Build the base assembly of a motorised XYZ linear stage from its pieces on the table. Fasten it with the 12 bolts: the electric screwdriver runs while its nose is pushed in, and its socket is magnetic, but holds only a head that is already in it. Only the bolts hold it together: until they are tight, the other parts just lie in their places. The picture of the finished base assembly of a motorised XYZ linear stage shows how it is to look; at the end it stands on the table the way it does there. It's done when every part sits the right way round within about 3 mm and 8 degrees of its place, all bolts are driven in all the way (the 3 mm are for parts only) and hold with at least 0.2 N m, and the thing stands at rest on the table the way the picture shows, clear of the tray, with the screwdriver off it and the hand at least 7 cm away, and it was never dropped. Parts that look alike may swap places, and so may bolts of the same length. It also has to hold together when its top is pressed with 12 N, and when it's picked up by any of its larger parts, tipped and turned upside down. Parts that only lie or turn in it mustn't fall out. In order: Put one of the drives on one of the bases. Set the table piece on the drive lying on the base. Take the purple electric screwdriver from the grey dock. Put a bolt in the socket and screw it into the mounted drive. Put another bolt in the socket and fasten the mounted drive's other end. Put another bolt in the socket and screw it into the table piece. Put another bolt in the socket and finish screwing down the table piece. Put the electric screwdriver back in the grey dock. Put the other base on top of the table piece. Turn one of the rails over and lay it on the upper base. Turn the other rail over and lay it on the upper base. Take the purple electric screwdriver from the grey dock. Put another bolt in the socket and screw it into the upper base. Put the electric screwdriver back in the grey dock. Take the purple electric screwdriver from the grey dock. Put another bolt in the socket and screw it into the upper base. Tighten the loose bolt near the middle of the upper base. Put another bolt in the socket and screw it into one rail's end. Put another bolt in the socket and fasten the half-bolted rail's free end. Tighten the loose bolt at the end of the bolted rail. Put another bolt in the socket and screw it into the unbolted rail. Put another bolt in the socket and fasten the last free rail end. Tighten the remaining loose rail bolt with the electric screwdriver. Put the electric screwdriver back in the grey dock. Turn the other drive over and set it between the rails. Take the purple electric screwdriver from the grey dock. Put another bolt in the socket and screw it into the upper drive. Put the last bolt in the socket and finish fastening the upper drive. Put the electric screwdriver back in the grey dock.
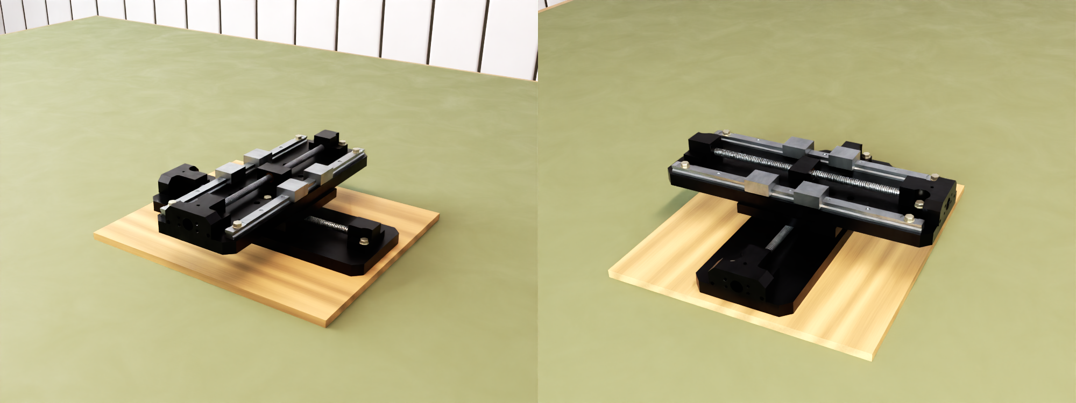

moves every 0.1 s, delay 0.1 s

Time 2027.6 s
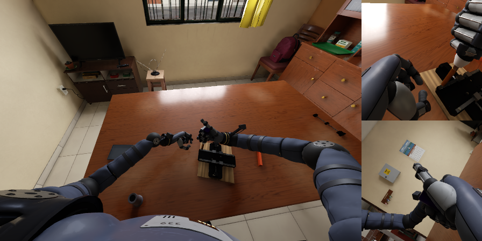C550 R518616321428473437437488577000t568595578i521533575m506528564r489526558l473535569e603583286 L513654333572561468460500409003t518466606i518440608m507456574r490460566l478461559e412623269 E509550

hold
hold
hold
hold
hold
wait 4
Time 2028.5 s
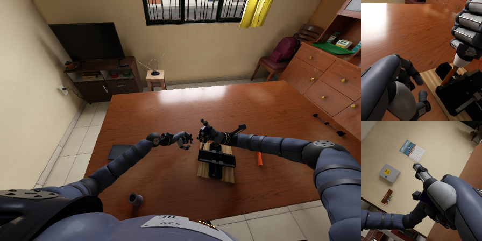C550 R518616321428473437437488577000t568595578i521533575m506528564r489526558l473535569e603583286 L513654333572561468460500409003t518466606i518440608m507456574r490460566l478461559e412623269 E509550

hold
hold
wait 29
R500501500
R500501498
R499502497
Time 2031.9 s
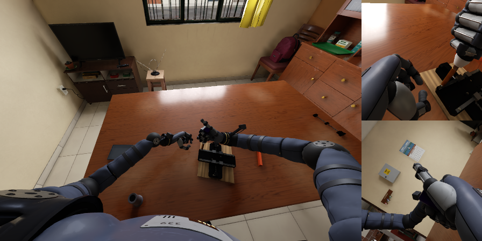C550 R518616321428473437437488577000t568595578i521533575m506528564r489526558l473535569e603583286 L513654333572561468460500409003t518466606i518440608m507456574r490460566l478461559e412623269 E509550

R499503498
R499504498
R500505499
R500505499
hold
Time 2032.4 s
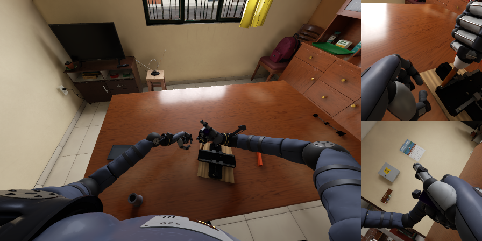C550 R518617321427474436437487577000t568595578i521533575m506528564r489526558l473535569e603583286 L513654333572561468460500409003t518466606i518440608m507456574r490460566l478461559e412623269 E509550

hold
hold
hold
R500503500
hold
